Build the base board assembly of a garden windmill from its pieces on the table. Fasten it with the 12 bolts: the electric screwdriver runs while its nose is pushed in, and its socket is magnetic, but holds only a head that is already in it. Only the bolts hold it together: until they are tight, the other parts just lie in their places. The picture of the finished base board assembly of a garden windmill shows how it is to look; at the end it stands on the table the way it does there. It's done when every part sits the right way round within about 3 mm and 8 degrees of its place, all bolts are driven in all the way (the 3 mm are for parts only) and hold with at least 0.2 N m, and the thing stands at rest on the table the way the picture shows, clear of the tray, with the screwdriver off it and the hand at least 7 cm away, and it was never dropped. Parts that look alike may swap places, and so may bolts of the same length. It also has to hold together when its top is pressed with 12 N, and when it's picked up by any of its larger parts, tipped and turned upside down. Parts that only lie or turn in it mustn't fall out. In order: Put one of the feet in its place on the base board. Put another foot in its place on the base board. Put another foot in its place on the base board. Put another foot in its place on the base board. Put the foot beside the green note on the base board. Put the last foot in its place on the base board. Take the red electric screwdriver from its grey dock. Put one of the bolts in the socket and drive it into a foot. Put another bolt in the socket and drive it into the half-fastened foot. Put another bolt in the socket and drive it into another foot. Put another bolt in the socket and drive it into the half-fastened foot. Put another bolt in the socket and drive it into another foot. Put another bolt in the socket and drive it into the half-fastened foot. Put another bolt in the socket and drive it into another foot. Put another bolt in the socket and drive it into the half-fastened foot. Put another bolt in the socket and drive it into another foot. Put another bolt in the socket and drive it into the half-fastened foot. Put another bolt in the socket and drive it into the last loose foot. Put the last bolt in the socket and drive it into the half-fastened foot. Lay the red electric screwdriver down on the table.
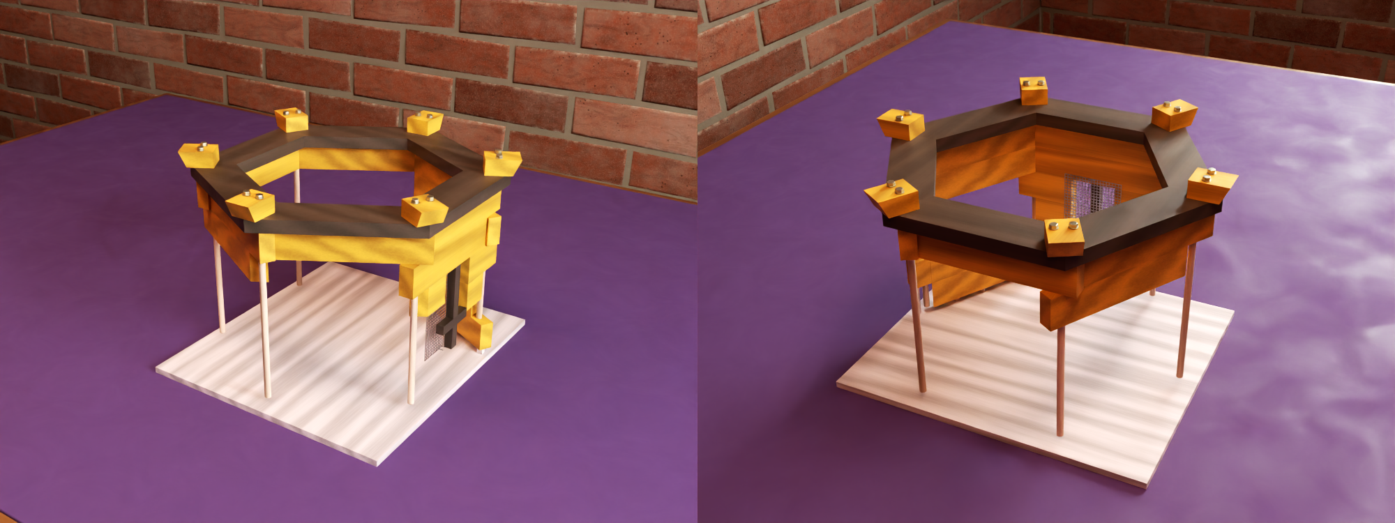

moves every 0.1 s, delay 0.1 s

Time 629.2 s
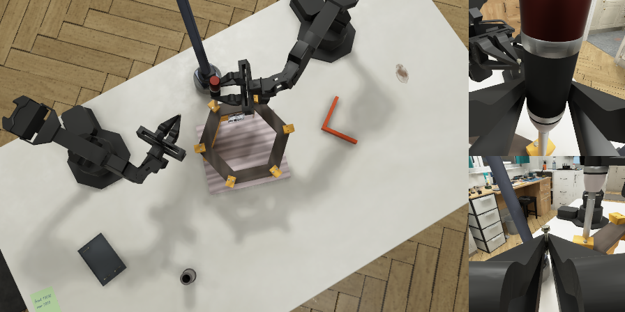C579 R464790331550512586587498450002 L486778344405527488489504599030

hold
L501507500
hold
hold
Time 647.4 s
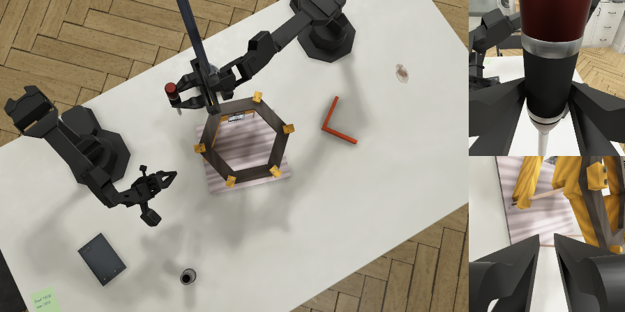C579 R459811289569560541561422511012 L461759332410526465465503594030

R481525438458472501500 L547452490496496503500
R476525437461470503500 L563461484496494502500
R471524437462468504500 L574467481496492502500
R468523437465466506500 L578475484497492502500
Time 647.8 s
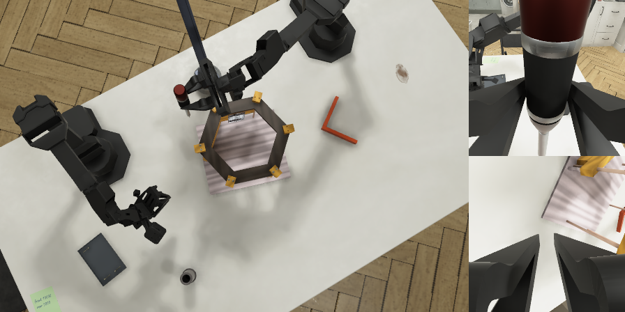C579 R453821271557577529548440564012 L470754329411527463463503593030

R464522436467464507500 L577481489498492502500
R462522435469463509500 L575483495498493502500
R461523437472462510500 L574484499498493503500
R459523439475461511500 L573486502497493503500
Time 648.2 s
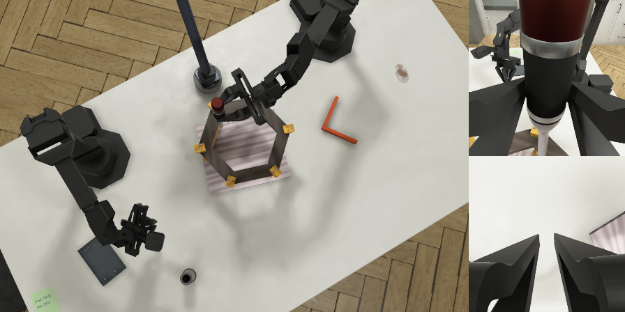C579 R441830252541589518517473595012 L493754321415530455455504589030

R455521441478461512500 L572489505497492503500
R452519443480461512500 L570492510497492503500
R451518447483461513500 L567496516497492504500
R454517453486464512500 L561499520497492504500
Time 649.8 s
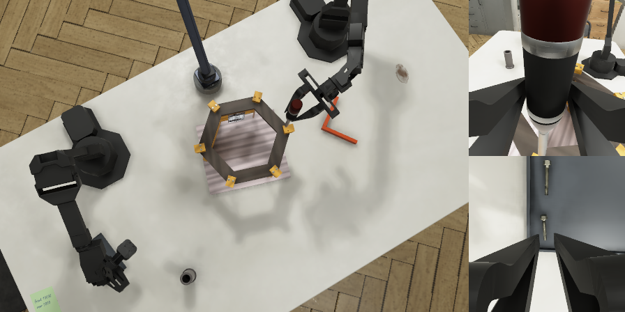C579 R408851220501600502430499571012 L540770325425529441439503579030

hold
hold
hold
hold
hold
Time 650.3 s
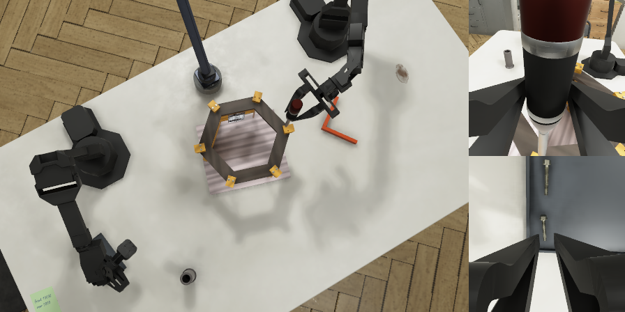C579 R408852220501600502430499571012 L540770325425529441439503579030

R499499499
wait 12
R498501499 L501484506
R498504499 L502485506
R497506499 L503486506
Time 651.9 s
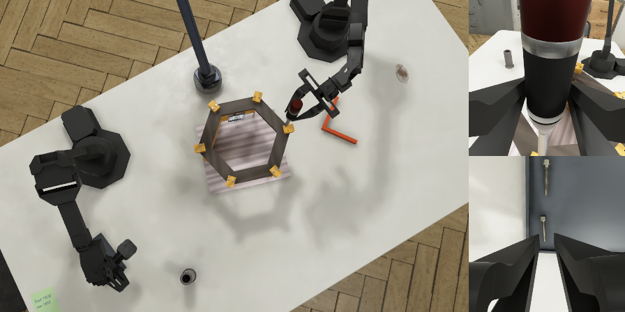C579 R407852220501600502430499571012 L540770325425529441439503579030

R497507499 L503486507
R498506499 L503486507
R498506499 L503486507
R499505499
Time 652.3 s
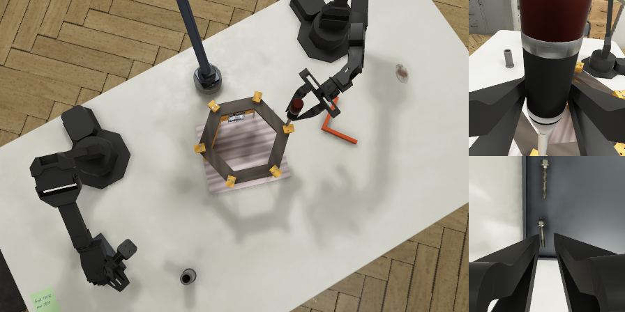C579 R407855220501600502430499571012 L541771325425529441439503579030

R499505499 L503486506
R499505499 L502487506
R499505499 L501487506
L501488506
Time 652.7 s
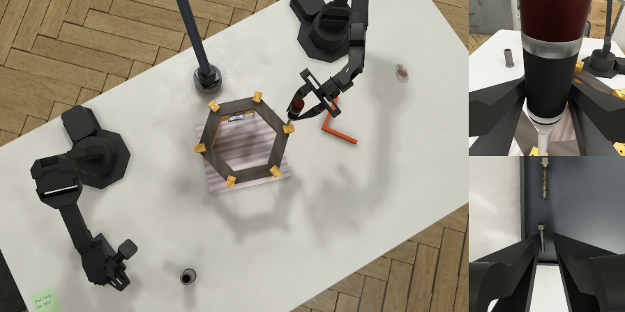C579 R407857220501600502430499571012 L542771326425529441439503579030

L500488505
L501489505
L501488505
L501488504
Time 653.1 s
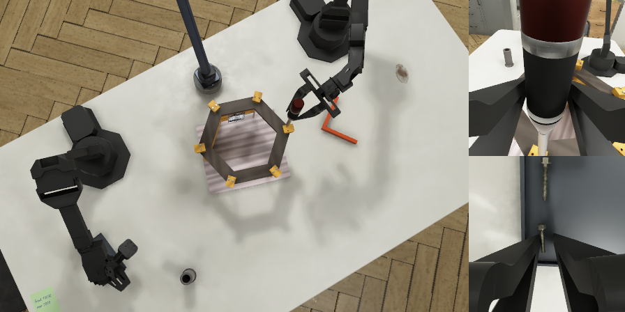C579 R407857220501600502430499571011 L542773326424529441439503579030

hold
hold
hold
hold
R499502499499500500497
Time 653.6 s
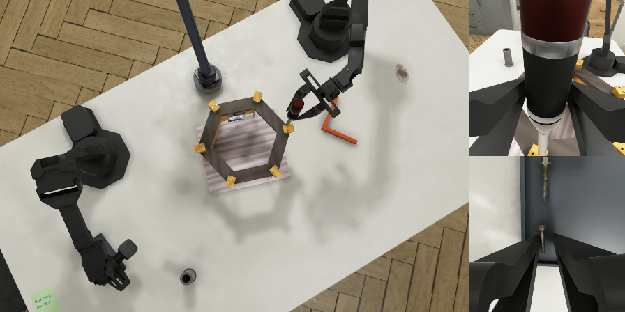C579 R407857220501600502430499571011 L542773326424528441439503579030

R499501499 L501488504
R499500499499500500497 L502491504
L502492504
L503492503
R498500500500500500497 L502492502
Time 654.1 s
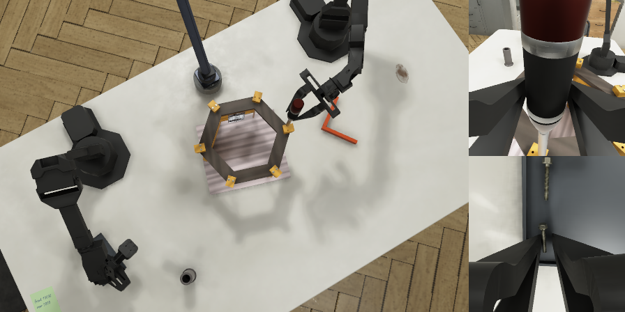C579 R407857219501600501430500571007 L542774326424528441439503580030

L502492502
L501492502
R499499500 L501492502
R499490498499500500497
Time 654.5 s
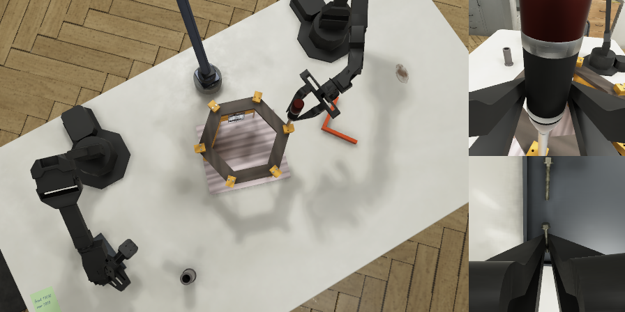C579 R407857219501600501430500571002 L542775326424528441439503580030

R499480495497500499500
R499472494 L501490502498499501500
R500466492495501499505
R500467491
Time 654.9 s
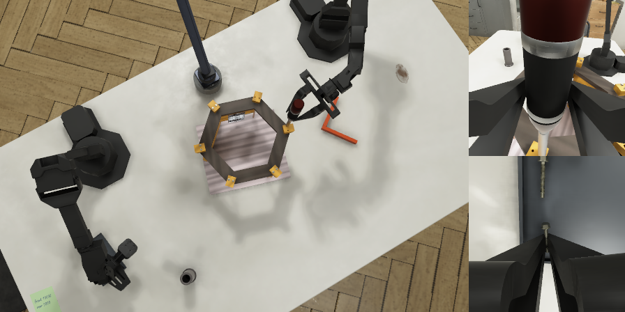C579 R407855220501600503429499571002 L542775326424527441439503579030

R501471492
hold
R500482493
hold
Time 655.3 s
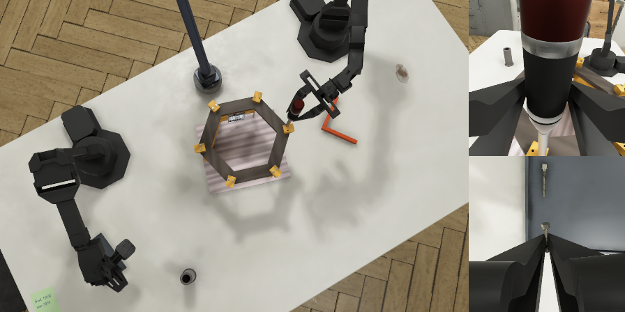C579 R407850220501600502430499571002 L542775326424527441439503579030

hold
hold
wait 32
L501491502
L501492501
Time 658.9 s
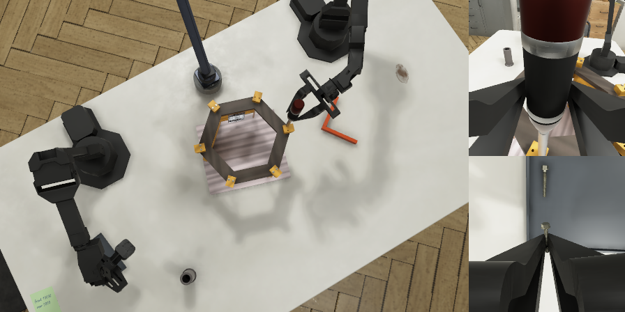C579 R407849220501600502430500571002 L542775326424528441439503579030

L501493501
L501494500
hold
L501495500
hold
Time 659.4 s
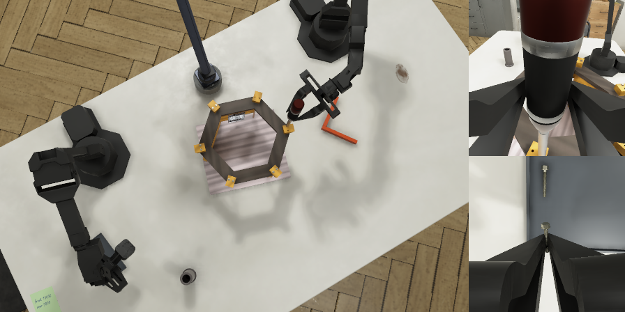C579 R407849219501600502430500571002 L542776326424527441439504579030

hold
hold
hold
hold
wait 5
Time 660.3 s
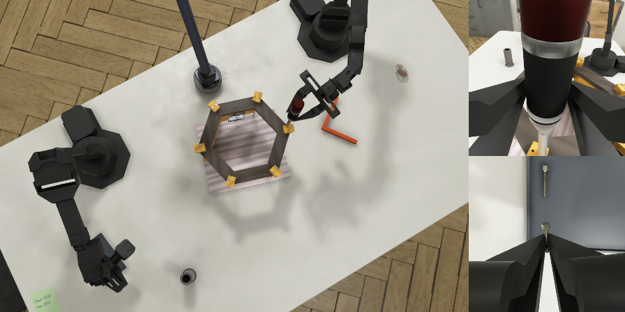C579 R407849219501600501430500571002 L542776326424527441439504579030

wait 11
R503483496497502498500
R508475499497505497500 L501495501
R517468507500511495500 L501497500
R529467519503520493500 L502499500
R540471531508526491500 L501502499500499500500
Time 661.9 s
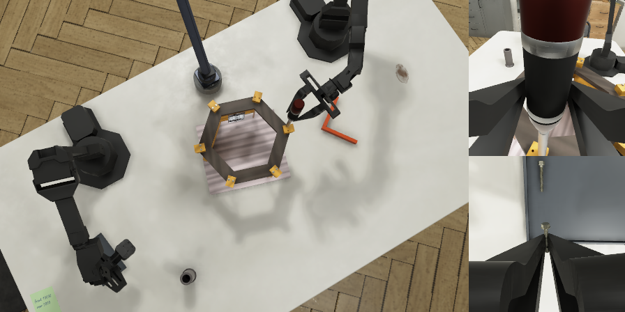C579 R408846221503600503434500575002 L542776326424527440439504579030

R545475538510530490500 L501505499501499500500
R545479543513531490500 L501508498502500499500
R543480546515532491500 L501511499
R541479547517532492500 L501513500502500498500
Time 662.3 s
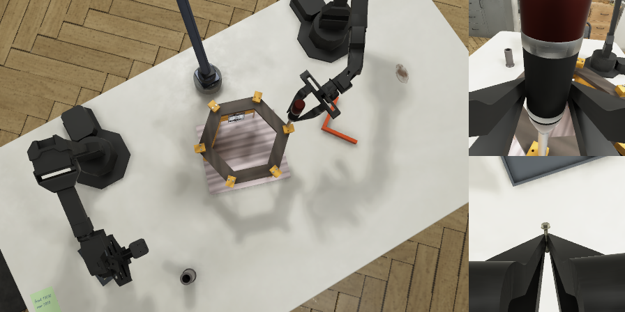C579 R421840232514598512462494592002 L543776326424527440438503579030

R540478547519532493500 L501513500
R540477547520531495500 L500513501
R539477547521530496500 L500514501502501497500
R539477549523529497500
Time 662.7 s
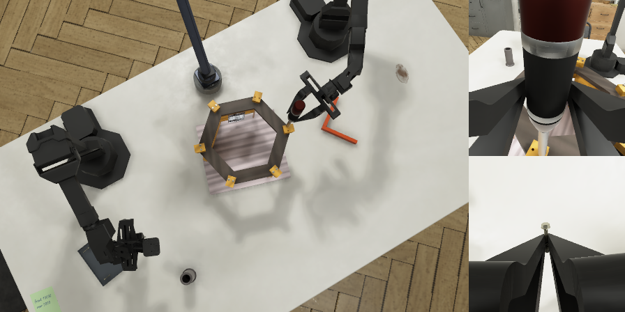C579 R433836246527593525498474597002 L543777326425526440438502579030

R536475551524529499500
R534474553526528500500 L500514500
R531472554527527502500 L500514500
R528471554529526503500 L500515500
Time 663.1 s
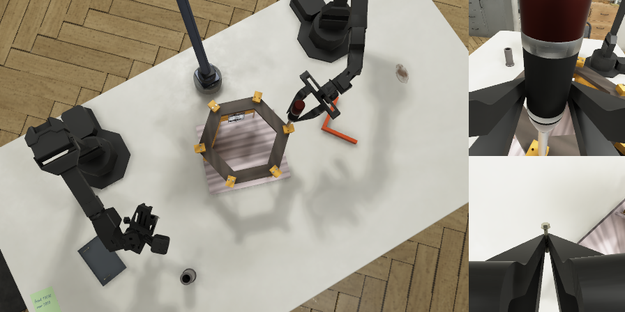C579 R445830262538584539531449580002 L543777326424527440438503579030

R525470554531525505500
R522468554532523506500
R520467554533522508500
R518466554534520510500
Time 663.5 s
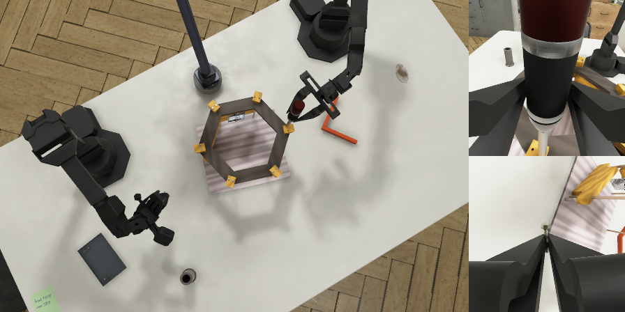C579 R453823278546571553555430545002 L543777326424527440439503579030

R516466554535519512500
R514464553537517514500
R512462553538515515500
R509460554539513517500
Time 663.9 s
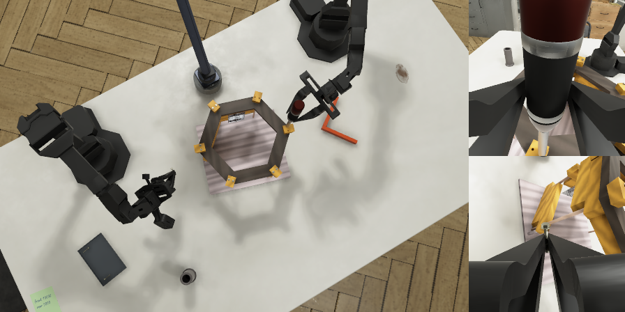C579 R459814295551554567572431500002 L542777326424527440439503579030

R506458555539511518500
R504458556539509520500
R501458555539506521500
R501461552535504520500
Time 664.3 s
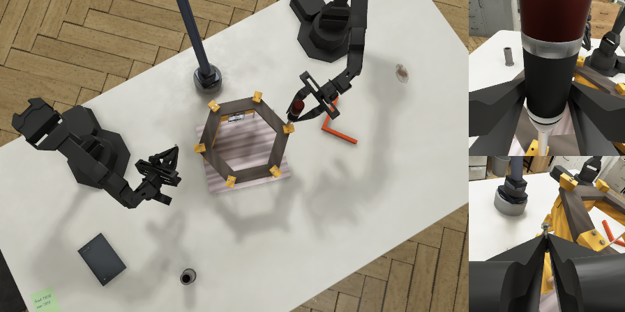C579 R461803312552533579583458462002 L542777326424527440439503579030

R503465545529502516500
R506471537520501510500
R508476527511501504500
R508482518
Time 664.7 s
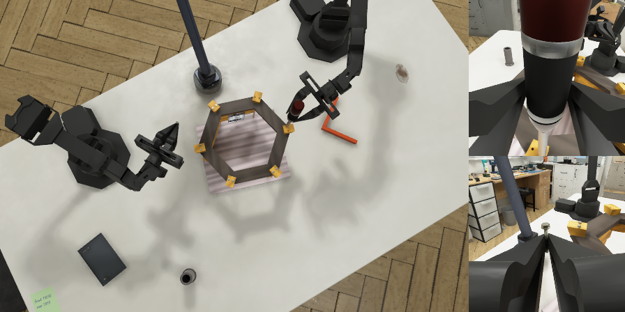C579 R462793327550515585587494451002 L542778326424527440439503579030

R506486510
R504489504 L500513500
hold
L501513500
